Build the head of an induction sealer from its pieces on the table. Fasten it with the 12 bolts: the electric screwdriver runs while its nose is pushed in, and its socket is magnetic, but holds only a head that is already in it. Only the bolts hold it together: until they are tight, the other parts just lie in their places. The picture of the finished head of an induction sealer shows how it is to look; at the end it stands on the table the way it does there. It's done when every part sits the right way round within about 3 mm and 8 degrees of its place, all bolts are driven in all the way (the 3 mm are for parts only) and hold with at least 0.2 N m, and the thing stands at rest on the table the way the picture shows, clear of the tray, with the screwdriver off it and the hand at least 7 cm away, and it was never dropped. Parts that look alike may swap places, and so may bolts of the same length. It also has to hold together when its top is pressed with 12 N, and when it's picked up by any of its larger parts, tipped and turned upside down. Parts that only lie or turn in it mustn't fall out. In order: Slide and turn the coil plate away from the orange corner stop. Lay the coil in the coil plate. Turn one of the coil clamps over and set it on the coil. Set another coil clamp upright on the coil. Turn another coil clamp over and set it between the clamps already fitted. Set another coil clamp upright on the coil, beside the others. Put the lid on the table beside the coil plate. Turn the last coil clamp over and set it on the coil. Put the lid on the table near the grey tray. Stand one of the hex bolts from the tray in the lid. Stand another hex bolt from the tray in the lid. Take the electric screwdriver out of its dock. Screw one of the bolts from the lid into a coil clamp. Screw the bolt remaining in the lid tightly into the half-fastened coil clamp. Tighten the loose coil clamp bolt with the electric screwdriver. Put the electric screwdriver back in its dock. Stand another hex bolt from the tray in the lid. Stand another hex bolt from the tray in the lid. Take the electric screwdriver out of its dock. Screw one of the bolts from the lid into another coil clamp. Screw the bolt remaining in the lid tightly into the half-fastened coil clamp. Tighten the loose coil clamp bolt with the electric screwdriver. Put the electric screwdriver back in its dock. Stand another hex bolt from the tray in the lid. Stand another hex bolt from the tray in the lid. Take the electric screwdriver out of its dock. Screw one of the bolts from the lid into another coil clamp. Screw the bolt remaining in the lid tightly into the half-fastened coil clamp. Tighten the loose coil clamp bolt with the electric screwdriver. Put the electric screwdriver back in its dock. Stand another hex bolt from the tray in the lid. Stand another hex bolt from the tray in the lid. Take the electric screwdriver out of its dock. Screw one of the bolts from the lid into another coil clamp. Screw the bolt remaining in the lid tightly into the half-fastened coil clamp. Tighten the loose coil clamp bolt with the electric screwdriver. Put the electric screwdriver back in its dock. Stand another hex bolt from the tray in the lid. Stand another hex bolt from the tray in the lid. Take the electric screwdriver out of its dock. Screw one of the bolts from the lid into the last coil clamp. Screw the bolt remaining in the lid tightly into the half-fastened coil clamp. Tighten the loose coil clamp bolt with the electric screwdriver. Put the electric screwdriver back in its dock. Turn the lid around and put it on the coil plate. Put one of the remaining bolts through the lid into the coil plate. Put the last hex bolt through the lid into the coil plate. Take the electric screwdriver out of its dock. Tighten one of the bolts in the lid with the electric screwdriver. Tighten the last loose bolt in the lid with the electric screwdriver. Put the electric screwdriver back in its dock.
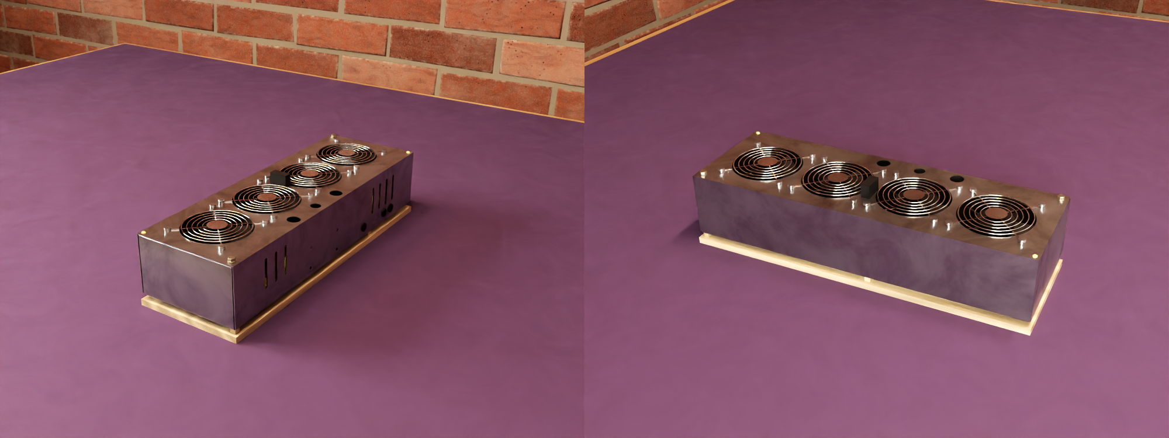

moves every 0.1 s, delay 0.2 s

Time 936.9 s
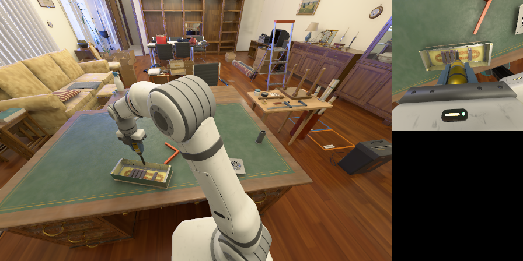C542 R428627356500600497599499484033e496534301

R543494514500510500500
R546498515500510500500
R546501515500510500500
R546504515500511499500
R547505514500511499500
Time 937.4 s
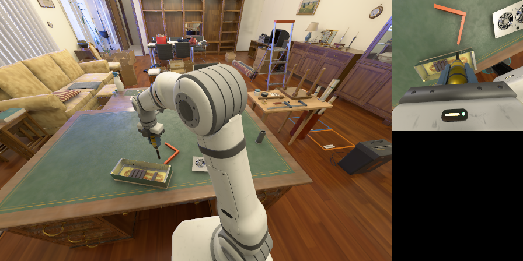C542 R450624364499600496594500467033e507529299

R547506514500510500500
R546508514500510500500
R546511514500510499500
R544513514501510499500
R541513512501509499500
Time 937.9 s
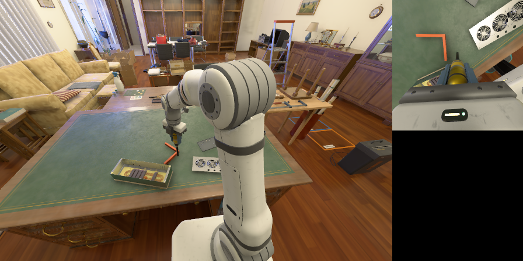C542 R475628373498600496586500449033e517526300

R535513510500508500500
R525511508500506500500
R516508505500504499500
R508504502
hold
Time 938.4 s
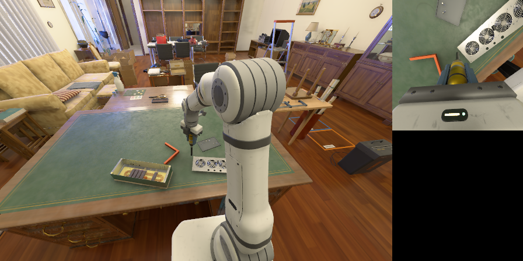C542 R494636379498600497577499436033e522527304

R501499500
hold
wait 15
R500501501
R501503502
R502507503
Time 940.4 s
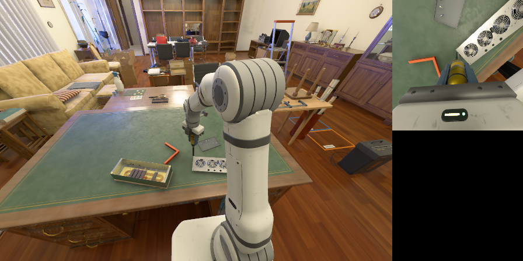C542 R495636380499600497577499436033e523527305

R503510504
R502510504
R501506502
R500502500
hold
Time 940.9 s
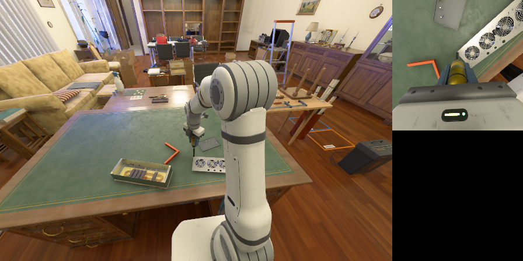C542 R496641381499600497577499436033e522529308

R500499500
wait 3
R500500500
R501504500
R501506500
R501505500
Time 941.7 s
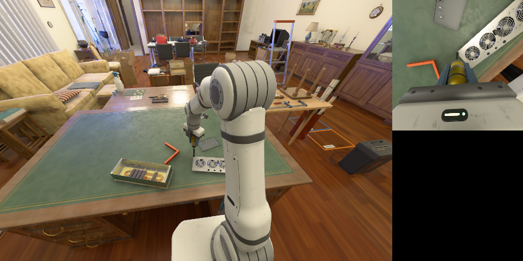C542 R496642381499600497577499436033e522529309

hold
hold
hold
hold
R500502500
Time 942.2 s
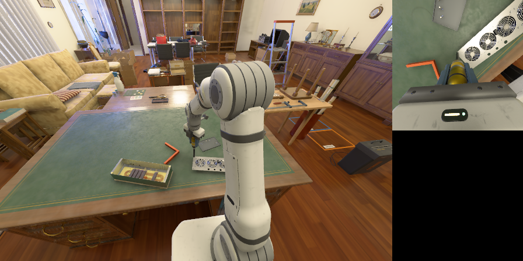C542 R496643382498600497577499436033e522529309

hold
R500503499
hold
hold
R500503500
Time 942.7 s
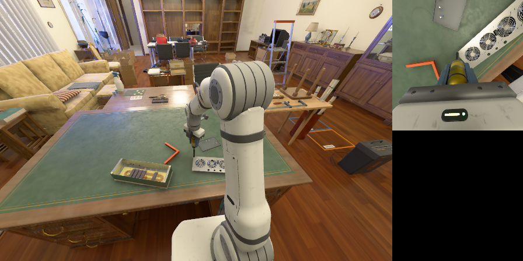C542 R496643381499600497577499436033e522529309

hold
hold
hold
hold
hold
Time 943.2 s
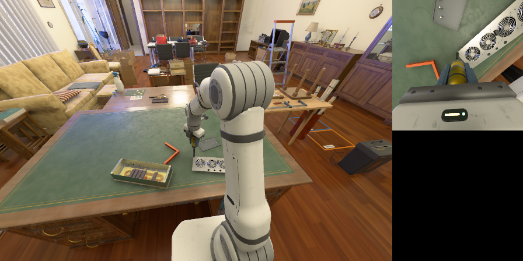C542 R496643382499600497577499436033e522529309

hold
hold
hold
hold
hold
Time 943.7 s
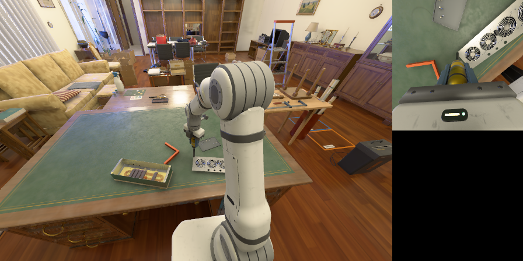C542 R496643382499600497577499436033e522529309

hold
R500502499
R500500499
R500498499
R500496500
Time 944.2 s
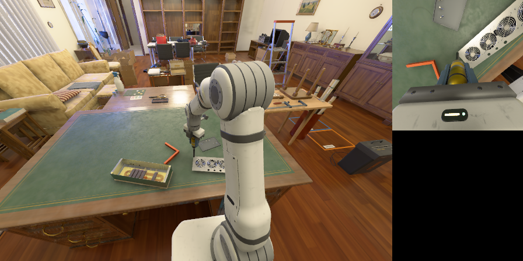C542 R496643381499600497577499436033e522529309

R500492500
R500488500
R498487498
R497489496
R497491496
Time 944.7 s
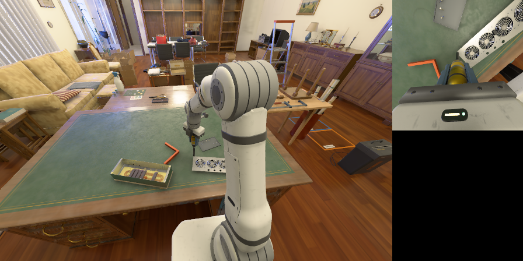C542 R496639381499600497577499436033e522528307

R498494497
R499497498
hold
hold
hold
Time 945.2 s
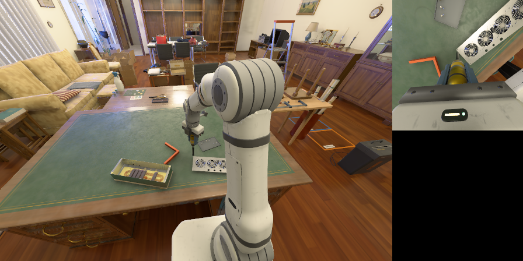C542 R495636380499600497577499436033e523527305

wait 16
R496497499500499500500
R491494499500498500500
R482490497500496500500
R474488495500495501500
R465486491500493501500
R459485488500492500500
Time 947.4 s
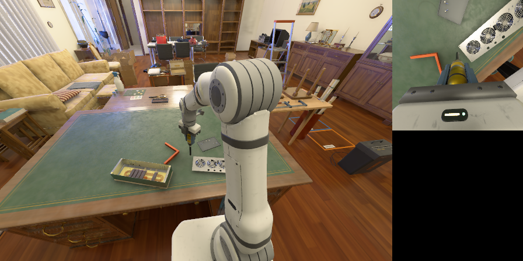C542 R488633378499600497580499440033e520527303

R455485486500491500500
R454487484500490500500
R454489482500490500500
R454492481500491501500
R455493478500491501500
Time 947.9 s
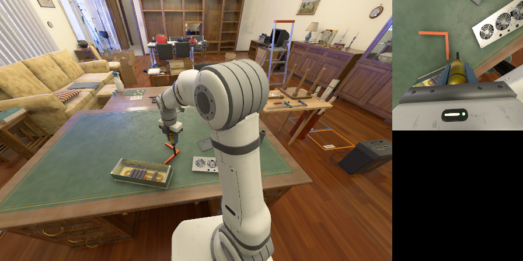C542 R463626370500600497589499455033e513527300

R456493476500491501500
R458495474500491500500
R460497473500491500500
R461500471500491501500
R463502469500491501500
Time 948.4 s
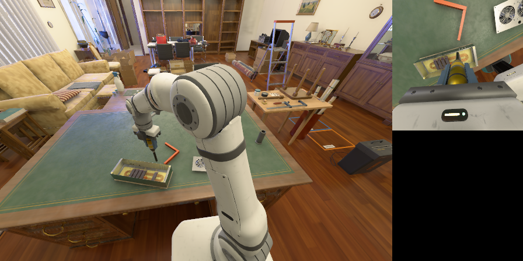C542 R442624357500600497595499469033e506528297

R468503471499492500500
R474504475499493500500
R482504482500495501500
R489503487500497501500
R494501493500498500500
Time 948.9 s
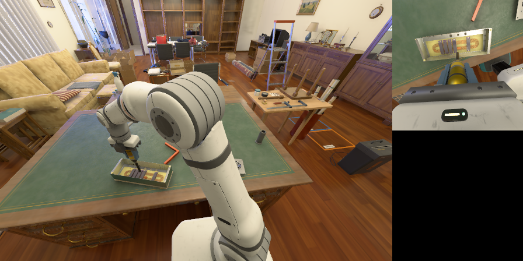C542 R424626341500600497599499485033e497530293

hold
hold
hold
hold
hold
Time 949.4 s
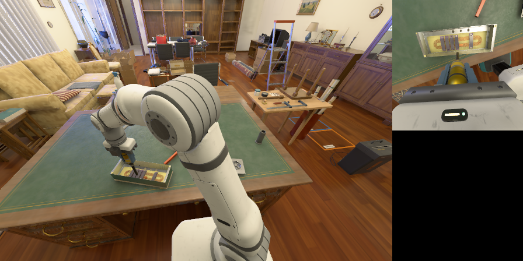C542 R422626339500600496599499486033e496531293

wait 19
R500500500
R500504500
R499510500
R499518500
R499523500
R500523500
R500520500
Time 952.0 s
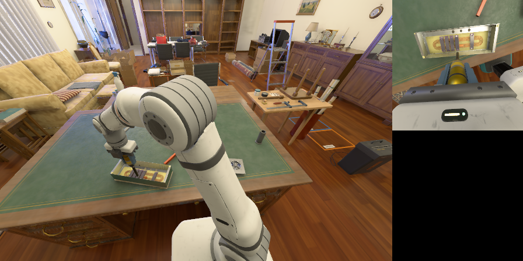C542 R422632339500600496599499486033e494533295

R500512500
R500505500
R500501500
hold
hold
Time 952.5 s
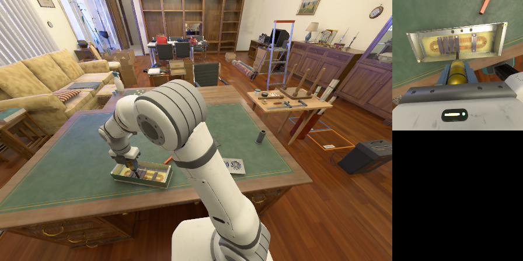C542 R422640340500600497599499486033e491534296

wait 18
R501500500
R501501500
R501501500
R500501500
R500501500
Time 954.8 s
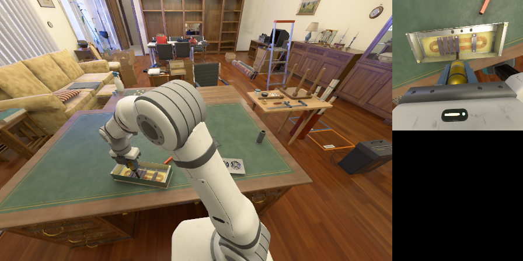C542 R422641340500600497599499486033e491534296

R500501500
R501501500
R501501500
hold
R500500500
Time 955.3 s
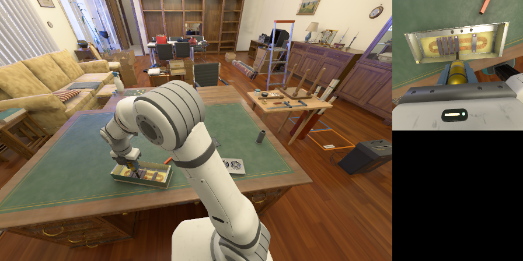C542 R422642340500600497599499486033e491535297

R500501499
R500502499
R500499500
hold
hold
hold
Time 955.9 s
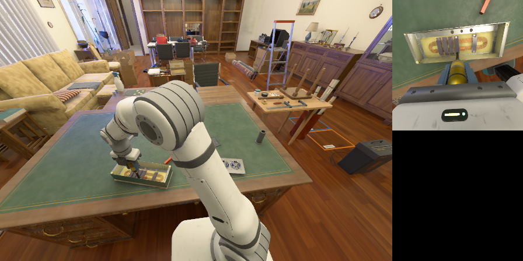C542 R422642340500600497599499486033e491535297

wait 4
R500502499
R500505499
R500507499
R500505500
R500503500
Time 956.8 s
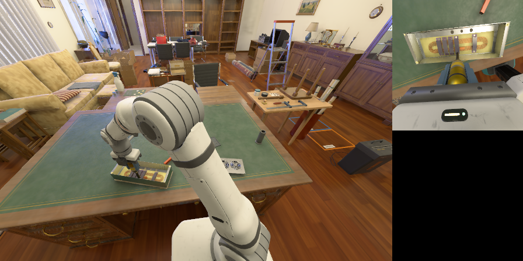C542 R422643340500600497599499486033e490535297

hold
hold
R500504499
hold
R501503499
